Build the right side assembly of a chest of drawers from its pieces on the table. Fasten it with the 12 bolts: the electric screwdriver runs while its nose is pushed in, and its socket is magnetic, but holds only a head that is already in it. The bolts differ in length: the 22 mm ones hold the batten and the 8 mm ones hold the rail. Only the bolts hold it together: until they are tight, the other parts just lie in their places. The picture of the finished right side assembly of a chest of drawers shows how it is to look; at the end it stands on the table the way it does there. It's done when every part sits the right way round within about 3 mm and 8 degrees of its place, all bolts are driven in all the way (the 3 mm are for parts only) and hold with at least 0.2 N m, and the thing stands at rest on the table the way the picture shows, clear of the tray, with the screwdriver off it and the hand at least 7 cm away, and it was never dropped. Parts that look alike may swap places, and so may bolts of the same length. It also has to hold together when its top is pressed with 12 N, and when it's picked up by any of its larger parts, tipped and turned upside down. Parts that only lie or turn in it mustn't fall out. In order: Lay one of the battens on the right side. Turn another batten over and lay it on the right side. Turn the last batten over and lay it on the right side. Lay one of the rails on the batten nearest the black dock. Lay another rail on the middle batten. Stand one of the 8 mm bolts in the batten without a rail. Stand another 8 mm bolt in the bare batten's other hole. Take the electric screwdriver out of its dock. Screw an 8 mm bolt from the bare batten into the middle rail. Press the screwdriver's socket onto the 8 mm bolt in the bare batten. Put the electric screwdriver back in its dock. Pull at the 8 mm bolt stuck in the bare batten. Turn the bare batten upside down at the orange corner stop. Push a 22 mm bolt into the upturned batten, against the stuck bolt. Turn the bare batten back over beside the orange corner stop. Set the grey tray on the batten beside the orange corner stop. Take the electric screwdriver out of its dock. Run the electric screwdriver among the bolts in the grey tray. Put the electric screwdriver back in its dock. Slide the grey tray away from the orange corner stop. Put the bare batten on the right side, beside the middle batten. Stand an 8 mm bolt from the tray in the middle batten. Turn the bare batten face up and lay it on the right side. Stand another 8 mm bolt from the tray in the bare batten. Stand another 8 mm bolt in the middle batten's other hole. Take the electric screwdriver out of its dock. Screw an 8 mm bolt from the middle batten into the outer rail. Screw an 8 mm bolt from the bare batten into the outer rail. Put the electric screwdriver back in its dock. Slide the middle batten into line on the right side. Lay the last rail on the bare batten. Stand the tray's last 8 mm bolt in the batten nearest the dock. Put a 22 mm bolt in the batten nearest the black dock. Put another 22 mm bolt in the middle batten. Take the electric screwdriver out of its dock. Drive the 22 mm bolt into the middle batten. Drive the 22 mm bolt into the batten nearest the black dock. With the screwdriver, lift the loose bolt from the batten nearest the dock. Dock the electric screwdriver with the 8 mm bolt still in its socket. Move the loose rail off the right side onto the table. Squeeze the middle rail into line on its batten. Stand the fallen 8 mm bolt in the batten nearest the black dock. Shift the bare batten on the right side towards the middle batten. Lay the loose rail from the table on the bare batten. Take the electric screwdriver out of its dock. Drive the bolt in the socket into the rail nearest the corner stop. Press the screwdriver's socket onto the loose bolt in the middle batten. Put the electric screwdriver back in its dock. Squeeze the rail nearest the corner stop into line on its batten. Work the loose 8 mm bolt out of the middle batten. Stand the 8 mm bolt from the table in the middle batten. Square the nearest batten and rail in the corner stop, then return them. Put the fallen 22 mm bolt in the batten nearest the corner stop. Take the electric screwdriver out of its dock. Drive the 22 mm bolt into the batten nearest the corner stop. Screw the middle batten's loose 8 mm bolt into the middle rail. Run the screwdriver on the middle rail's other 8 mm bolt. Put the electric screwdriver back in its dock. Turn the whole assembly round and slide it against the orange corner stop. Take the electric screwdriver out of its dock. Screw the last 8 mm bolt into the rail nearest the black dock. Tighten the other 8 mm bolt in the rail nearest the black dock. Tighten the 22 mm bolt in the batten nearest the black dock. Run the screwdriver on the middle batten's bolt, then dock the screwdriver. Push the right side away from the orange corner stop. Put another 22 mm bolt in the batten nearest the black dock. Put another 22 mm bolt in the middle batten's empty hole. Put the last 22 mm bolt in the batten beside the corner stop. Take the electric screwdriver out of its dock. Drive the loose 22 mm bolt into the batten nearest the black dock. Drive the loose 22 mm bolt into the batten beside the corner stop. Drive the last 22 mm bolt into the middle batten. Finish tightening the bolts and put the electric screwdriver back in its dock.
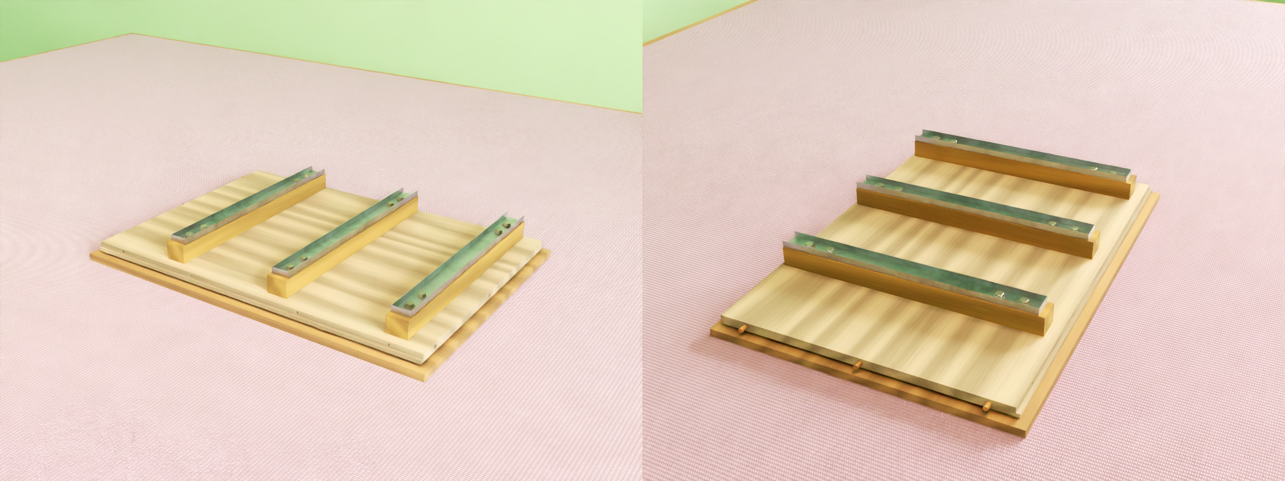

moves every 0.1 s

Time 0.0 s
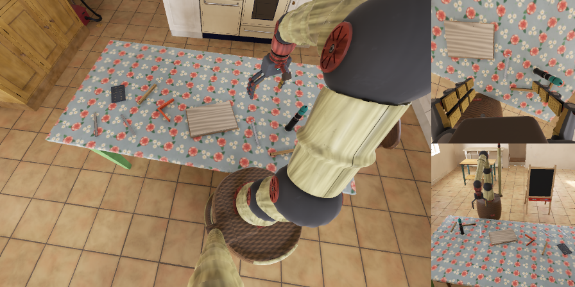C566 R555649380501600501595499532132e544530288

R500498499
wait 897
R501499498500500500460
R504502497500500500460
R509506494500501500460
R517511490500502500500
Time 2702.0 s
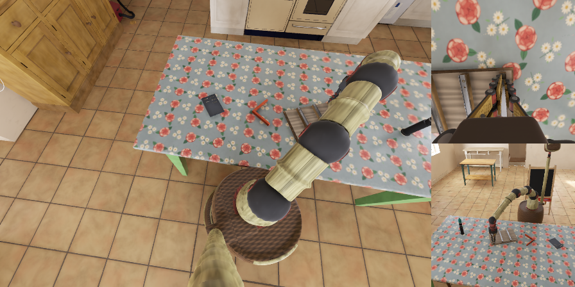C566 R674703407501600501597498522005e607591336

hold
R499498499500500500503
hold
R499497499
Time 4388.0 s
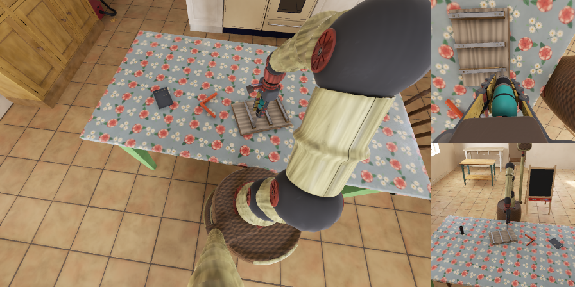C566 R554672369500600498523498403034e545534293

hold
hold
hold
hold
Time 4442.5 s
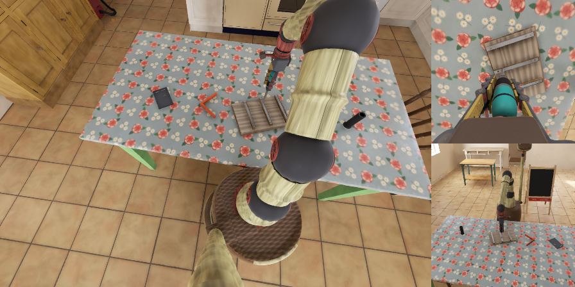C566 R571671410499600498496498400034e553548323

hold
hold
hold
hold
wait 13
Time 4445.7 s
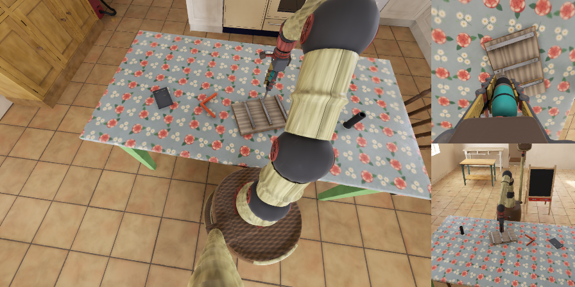C566 R571671410499600498496498400034e553548323

R498498500
R497499500
R497499500
R497499499
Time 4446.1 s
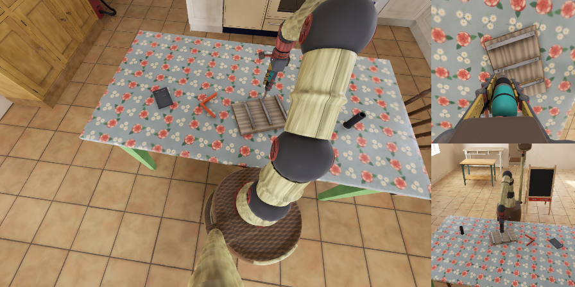C566 R570672410499600498496498400034e553548324

R498499499
R499500499
R500500499
R500500499
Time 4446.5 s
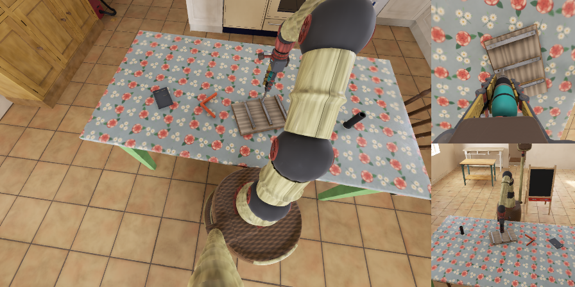C566 R570673411499600498496498400034e553548324

R499501498
R499501498
R500500498
R499497499
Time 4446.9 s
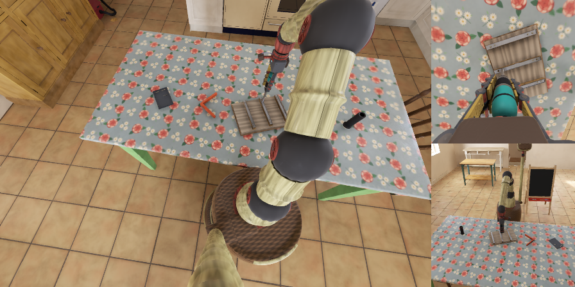C566 R570673411499600498496498400034e553549325

hold
hold
hold
R500497498
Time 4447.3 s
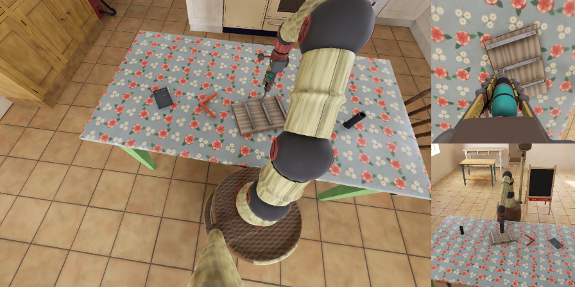C566 R570673411499600498496498400034e553549325

hold
hold
hold
hold
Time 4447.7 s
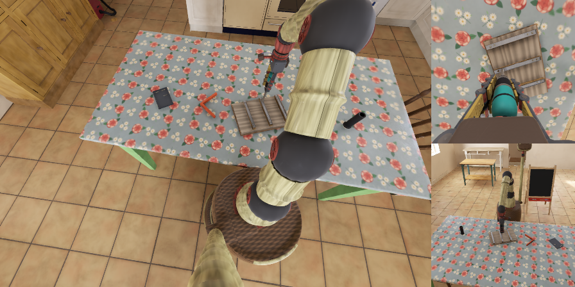C566 R570673410499600498496498400034e553549324

hold
hold
hold
hold
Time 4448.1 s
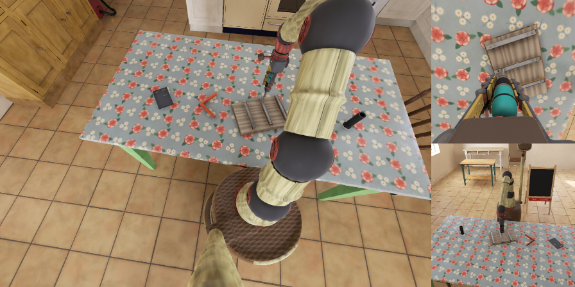C566 R570673410499600498496498400034e553549324

hold
hold
hold
hold
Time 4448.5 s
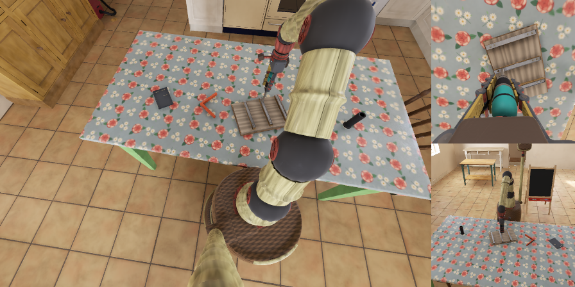C566 R570673410499600498496498400034e553549324

hold
hold
hold
hold
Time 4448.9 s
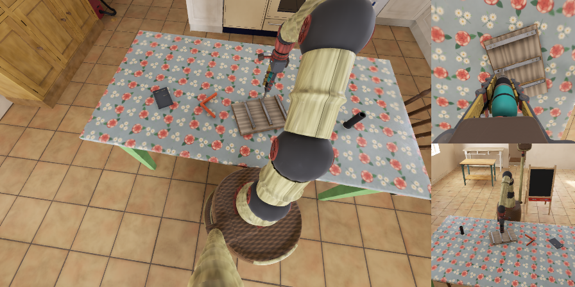C566 R570673410499600498496498400034e553549324

hold
hold
hold
hold
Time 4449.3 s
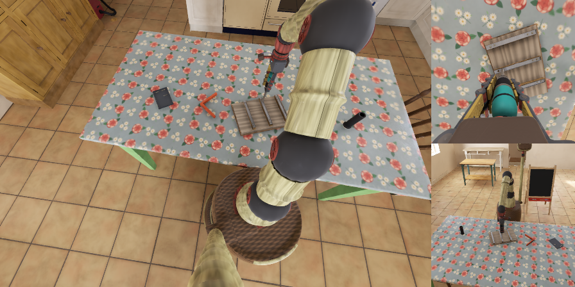C566 R570673410499600498496498400034e553549324

hold
hold
hold
hold
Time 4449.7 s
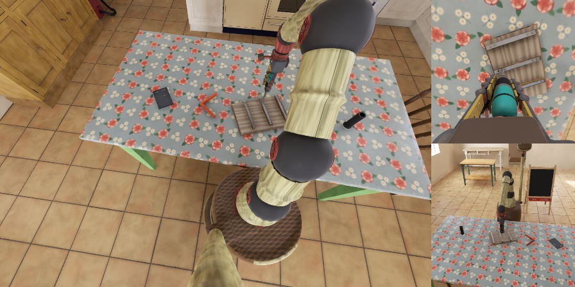C566 R570673410499600498496498400034e553549324

hold
hold
hold
hold
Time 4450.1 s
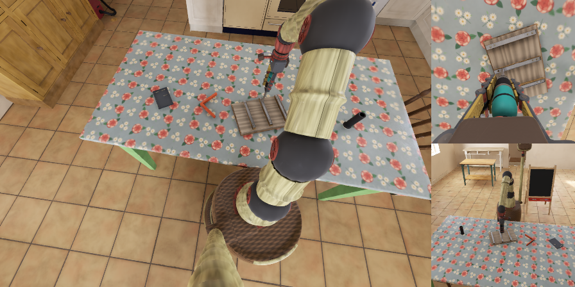C566 R570673410499600498496498400034e553549324

hold
hold
hold
hold
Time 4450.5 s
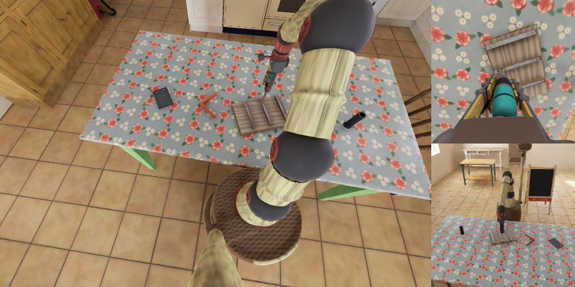C566 R570673410499600498496498400034e553549324

hold
hold
hold
hold
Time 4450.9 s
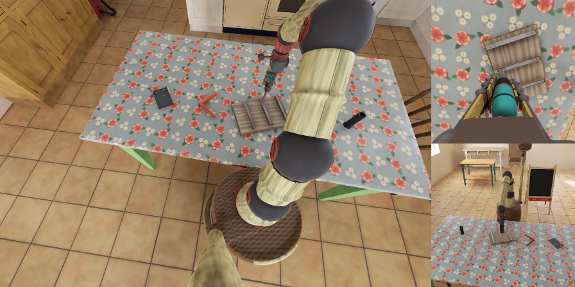C566 R570673410499600498496498400034e553549324

hold
hold
hold
hold
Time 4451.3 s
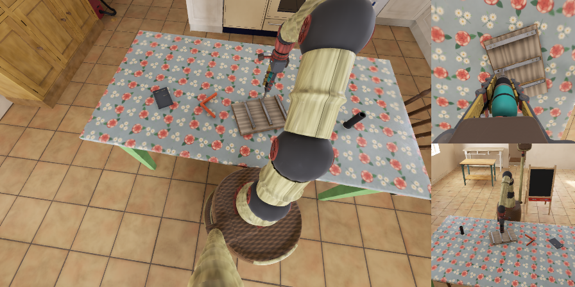C566 R570673410499600498496498400034e553549324

hold
hold
hold
hold
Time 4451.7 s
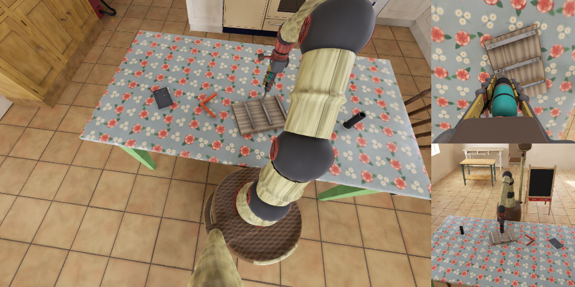C566 R570673410499600498496498400034e553549324

hold
hold
hold
hold
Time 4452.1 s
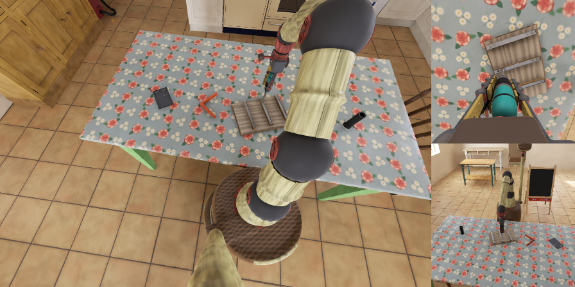C566 R570673410499600498496498400034e553549324

hold
hold
hold
hold
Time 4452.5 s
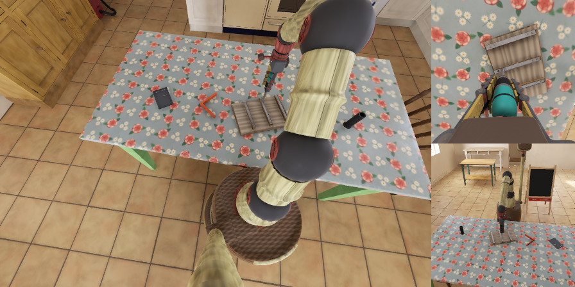C566 R570673410499600498496498400034e553549324

hold
hold
hold
hold
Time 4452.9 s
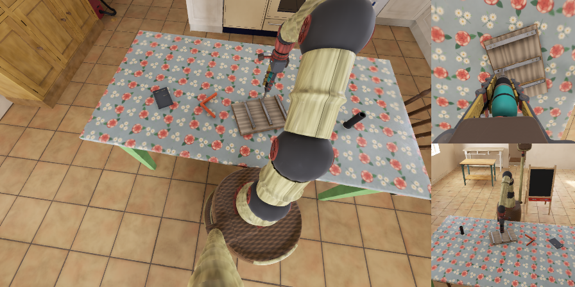C566 R570673410499600498496498400034e553549324

hold
hold
hold
R499498499
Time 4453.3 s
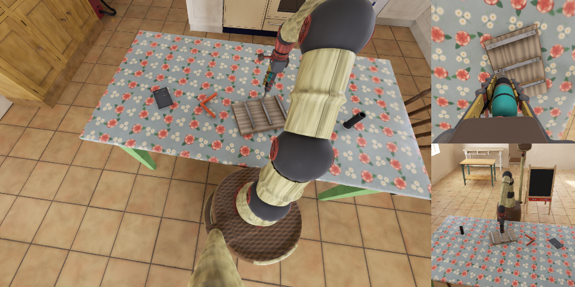C566 R570673410499600498496498400034e553549324

R500500498
R500502497
R500504497
R499503498500500500500
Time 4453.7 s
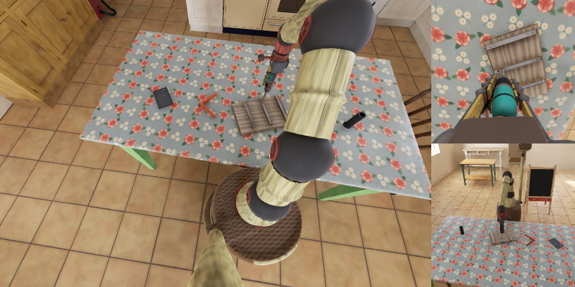C566 R570674411499600499496499400034e553549325

hold
R499502498
hold
R499503498
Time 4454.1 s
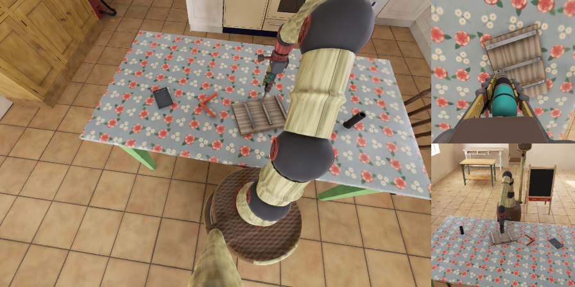C566 R570674411499600499496499400034e553549325

hold
hold
hold
hold
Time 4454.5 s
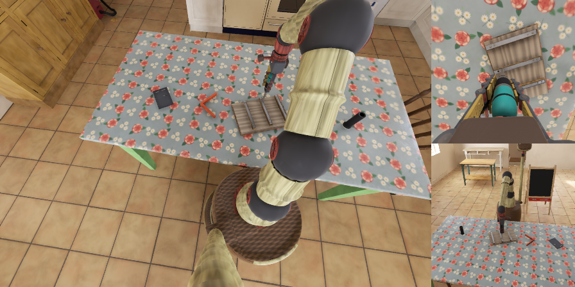C566 R570674411499600498496498400034e553549325

R499503498
hold
hold
hold
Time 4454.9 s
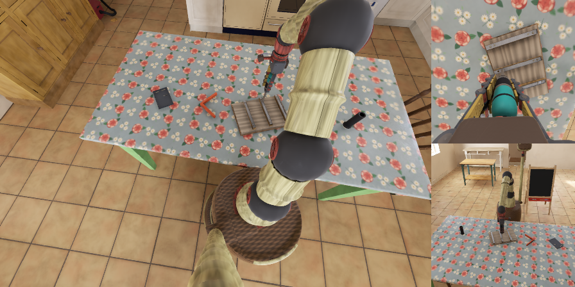C566 R570675411499600498496498400034e553549326

hold
R499503497
hold
hold
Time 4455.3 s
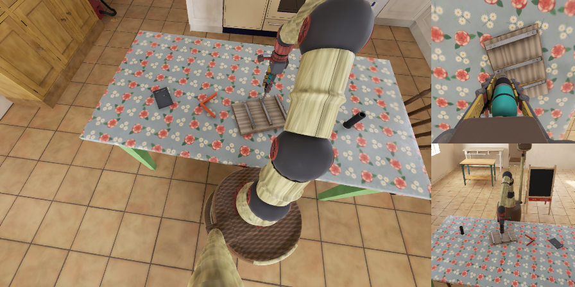C566 R570675411499600499496499400034e553549325

hold
R499503498
hold
hold
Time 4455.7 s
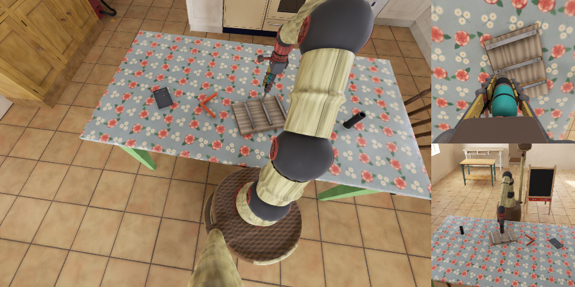C566 R570675411499600499496499400034e553549325

hold
hold
R499503498
hold
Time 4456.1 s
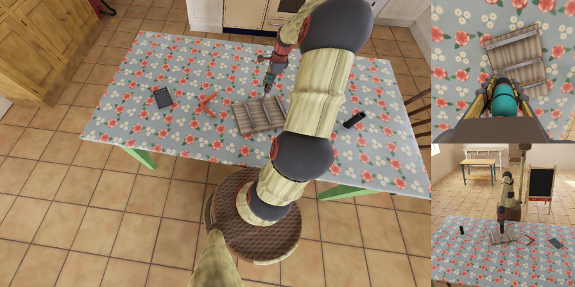C566 R570675411499600499497499400034e553549326

hold
hold
hold
hold
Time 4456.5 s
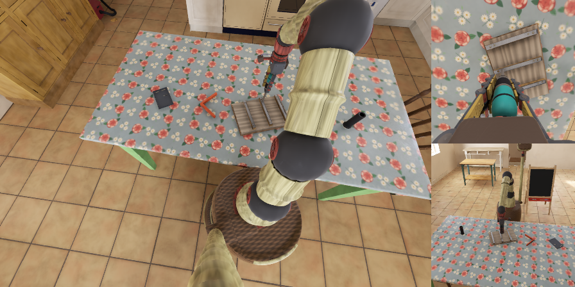C566 R570675411499600499496499400034e553549326

hold
hold
hold
hold
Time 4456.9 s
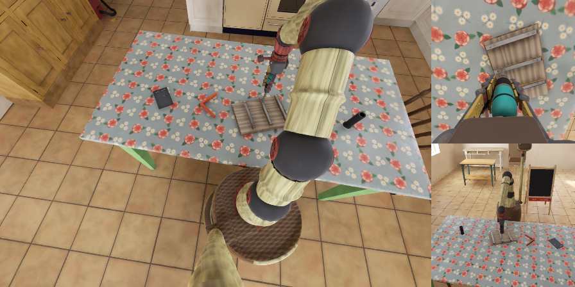C566 R570675411499600499496499400034e553549326

hold
hold
hold
hold
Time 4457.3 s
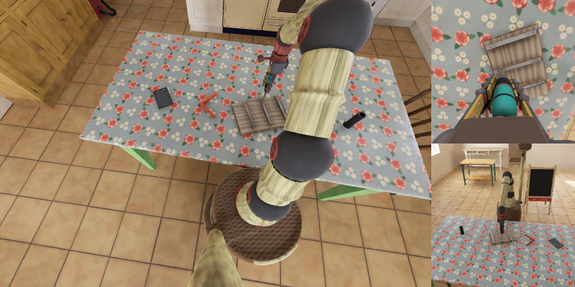C566 R570675411499600499496499400034e553549326

hold
hold
hold
R499501498500496500500
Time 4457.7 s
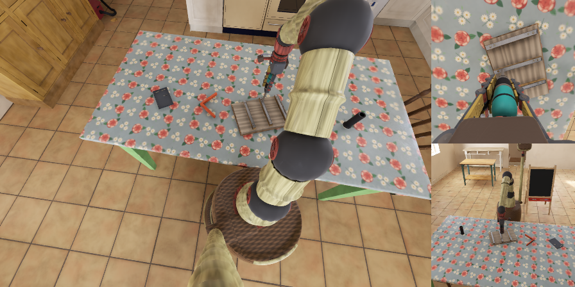C566 R570675411499600499496499400034e553549326

R499498497500493500500
R499486497500494500500
R499473497
R502471498
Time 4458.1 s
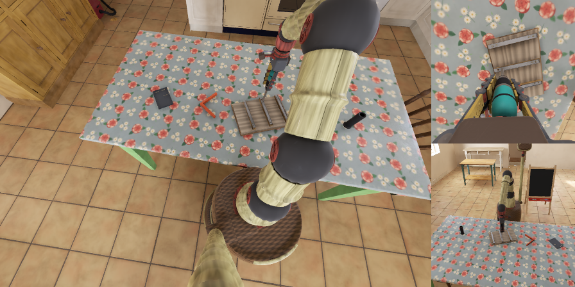C567 R570668410500600499504499400034e553547322

R505480498
hold
R501496500
R499498499500500500500
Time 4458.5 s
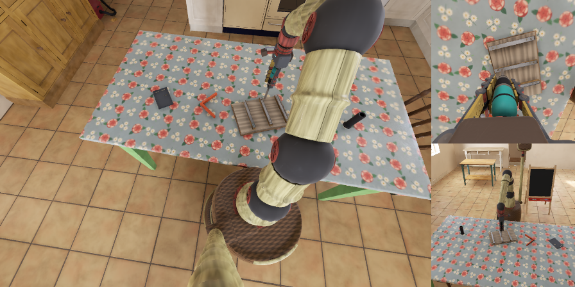C566 R571666410499600498504498400034e553546321

R499497499
hold
hold
hold
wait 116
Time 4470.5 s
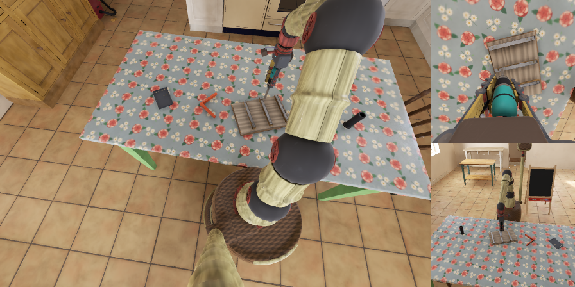C566 R571666410499600498504498400034e553546321

R500497496500499500500
R502498491500497500500
R504499483500494500500
R506499475501490500500
